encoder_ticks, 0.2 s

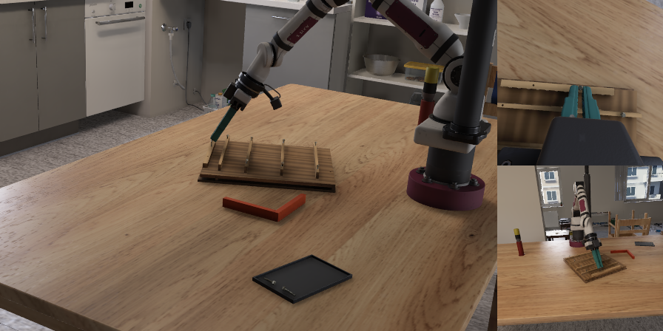R joints -7 49 90 34 19 -58, 556 107 62, 44 23 -87, 43 -90 -2, 6. Camera -309 1556 567, 44 -84 -32, -87 -49 6
1974,2603,3075,2431,2263,1385,6

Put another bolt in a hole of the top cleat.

1978,2603,3069,2419,2270,1390,3
